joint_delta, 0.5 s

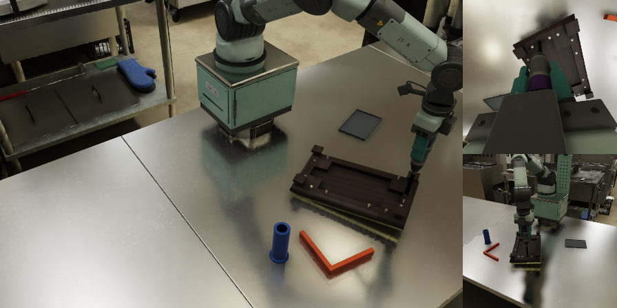R joints 7 54 37 77 -33 59 23, 567 114 211, 0 3 -100, 20 -98 -3, 33. Camera 972 -709 882, -63 42 -65, 56 83 0

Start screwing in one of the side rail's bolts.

R491506494492499514502467
